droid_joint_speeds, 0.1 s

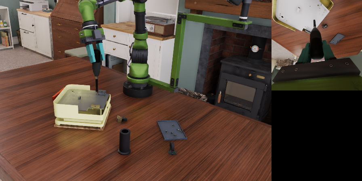R joints -39 1 -44 103 -3 91 -121, 350 56 1038, 5 37 -93, -99 11 -1, 37. Camera 1057 870 1362, -70 -59 -40, -66 75 5

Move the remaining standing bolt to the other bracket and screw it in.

[0.09, 0.66, 0.10, -0.62, 0.32, 0.20, -0.05, 0.99]
